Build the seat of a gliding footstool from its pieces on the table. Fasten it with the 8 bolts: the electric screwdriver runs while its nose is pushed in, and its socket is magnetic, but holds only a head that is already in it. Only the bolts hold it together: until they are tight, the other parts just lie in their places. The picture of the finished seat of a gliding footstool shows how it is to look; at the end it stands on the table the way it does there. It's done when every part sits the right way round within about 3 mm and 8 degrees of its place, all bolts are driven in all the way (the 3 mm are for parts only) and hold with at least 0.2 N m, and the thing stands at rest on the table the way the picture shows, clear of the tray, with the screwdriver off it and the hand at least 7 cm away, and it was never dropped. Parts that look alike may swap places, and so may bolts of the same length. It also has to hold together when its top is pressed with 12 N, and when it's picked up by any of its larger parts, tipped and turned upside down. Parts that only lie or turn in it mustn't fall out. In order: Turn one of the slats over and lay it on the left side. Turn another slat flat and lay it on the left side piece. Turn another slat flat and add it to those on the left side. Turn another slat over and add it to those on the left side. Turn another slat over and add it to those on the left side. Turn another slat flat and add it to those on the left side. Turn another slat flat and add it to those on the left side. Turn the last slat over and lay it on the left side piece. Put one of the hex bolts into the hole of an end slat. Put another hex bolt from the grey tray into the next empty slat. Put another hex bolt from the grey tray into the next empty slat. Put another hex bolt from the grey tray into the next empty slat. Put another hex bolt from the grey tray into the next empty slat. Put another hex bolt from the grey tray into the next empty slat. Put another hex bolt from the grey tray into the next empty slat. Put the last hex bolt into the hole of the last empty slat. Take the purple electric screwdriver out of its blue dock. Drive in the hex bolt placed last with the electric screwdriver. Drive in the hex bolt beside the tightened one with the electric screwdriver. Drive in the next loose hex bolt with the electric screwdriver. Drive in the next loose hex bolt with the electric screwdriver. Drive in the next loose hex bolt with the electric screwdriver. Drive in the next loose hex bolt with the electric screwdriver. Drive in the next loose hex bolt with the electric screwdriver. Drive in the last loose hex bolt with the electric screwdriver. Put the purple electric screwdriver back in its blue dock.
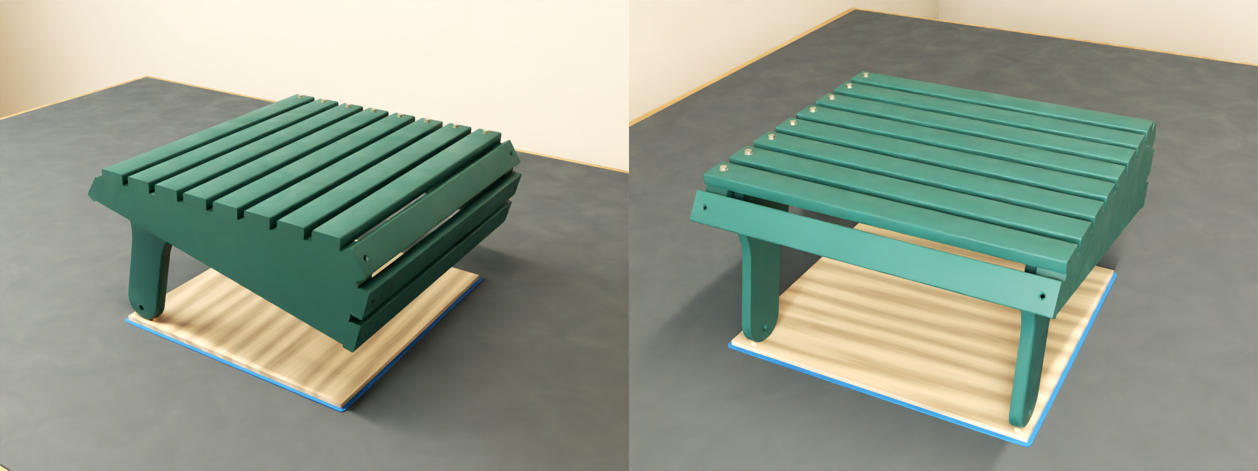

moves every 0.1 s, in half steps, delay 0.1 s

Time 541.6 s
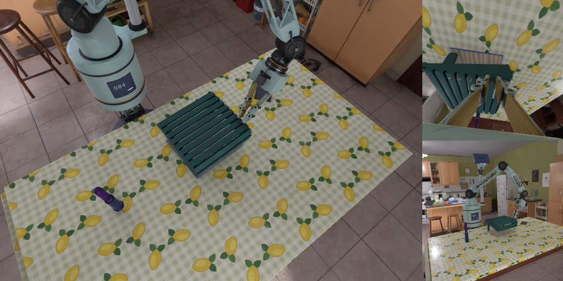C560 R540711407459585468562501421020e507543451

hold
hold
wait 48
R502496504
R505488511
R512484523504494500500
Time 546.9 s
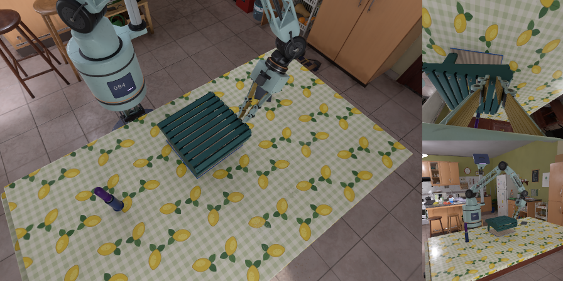C560 R540710408459585468562501421020e507543452

R524498543512480505500
R532512558517466510500
R530518555525454513500
R525516547529444513500
R522516539531442513500
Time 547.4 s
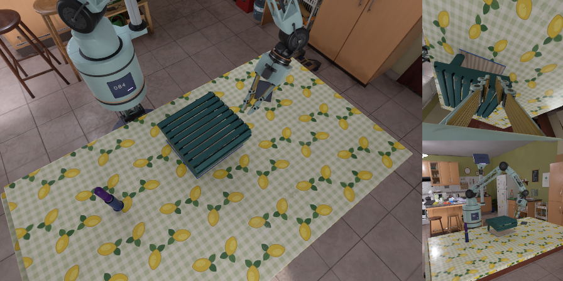C560 R547711420461587469581517444020e510544459

R520516538531442511500
R518514536531440511500
R516514536531440511500
R518516536529440509500
R517514534527440509500
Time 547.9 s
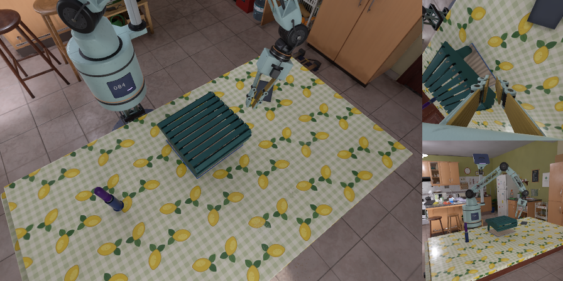C560 R552715430466590473593536504020e511545463

R518512536527440509500
R521514534527440509500
R519516534525438509500
R518516538525438507500
R520516540525438507500
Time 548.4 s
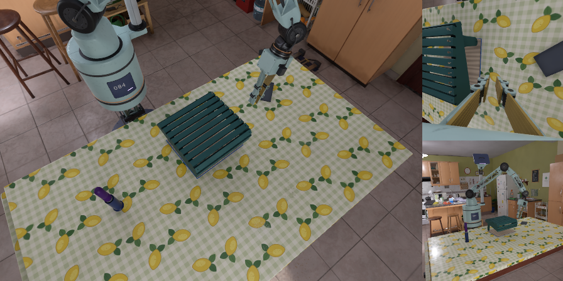C560 R557719438471593477573537557020e512545467

R520516538523438506500
R520518538523438506500
R518518538522436504500
R518516536522436504500
R518512536522436504500
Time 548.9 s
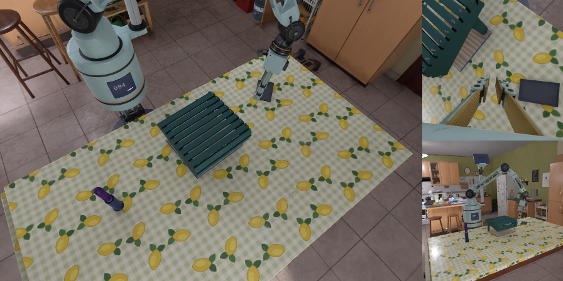C560 R563724449478596481517523596020e513548472

R521514534520436504500
R519514534518436502500
R518514536518436502500
R518514536518436502500
R520516536518434502500
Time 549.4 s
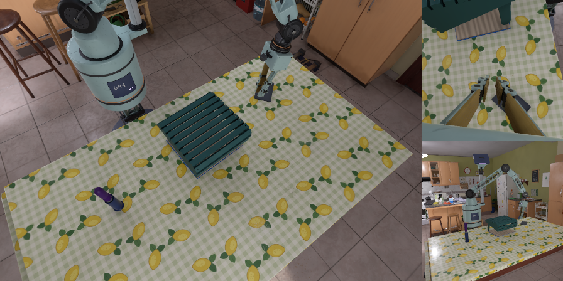C560 R569728459483598486456505590020e515549476

R520516538516434500500
R520518538516434500500
R520518538514434499500
R520518536514434499500
R518518538514434499500
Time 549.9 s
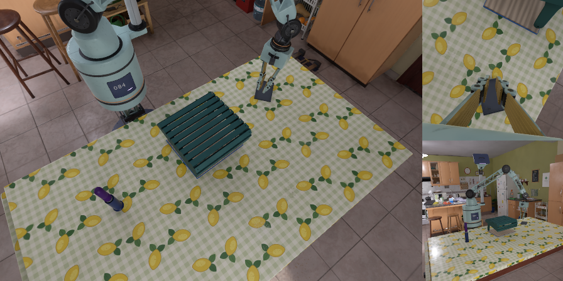C560 R575733470489599491412494546020e517553480

R518518536512434497500
R518518536510434497500
R516518538510434497500
R516518538511434495500
R518516538511434495500
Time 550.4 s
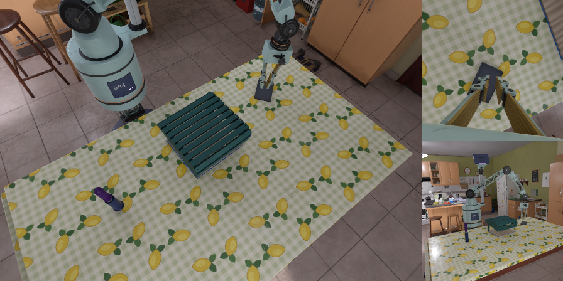C560 R580738481494600495402493484020e519556485

R520516538509434495500
R526520543507434495500
R525522547507440495500
R525524551505454494500
R523528547504470496500
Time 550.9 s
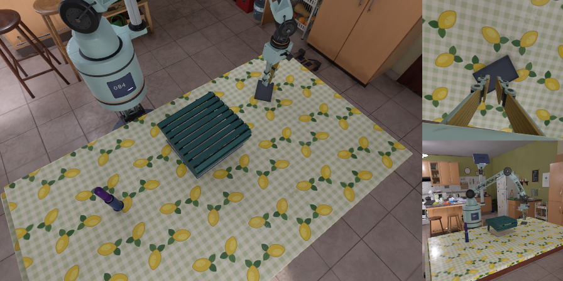C560 R585743494499600499428498431020e521561491

R517526534502484498500
R510520519502494498500
hold
hold
hold
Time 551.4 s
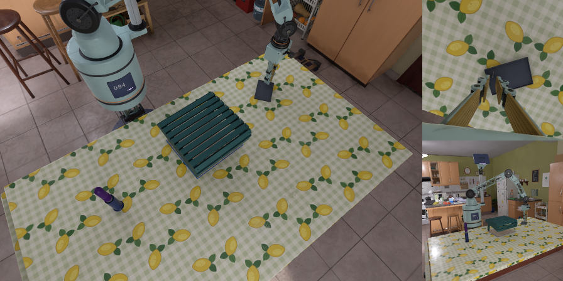C560 R589748500499600500436500423020e523565494

R500500500
hold
hold
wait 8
R500500500500500500492
R500508500
